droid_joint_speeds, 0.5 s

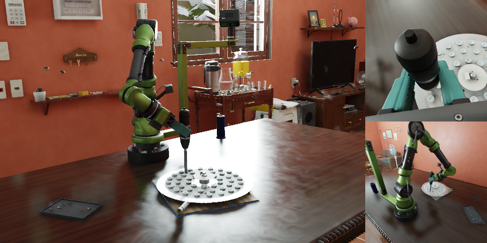R joints 13 14 -29 125 22 98 6, 296 -43 933, 22 76 -61, 96 -28 0, 37. Camera 1256 -786 1228, -77 60 -21, 62 79 -3

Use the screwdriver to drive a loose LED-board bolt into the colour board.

[0.00, -0.02, 0.00, -0.01, -0.02, 0.01, 0.02, 1.00]
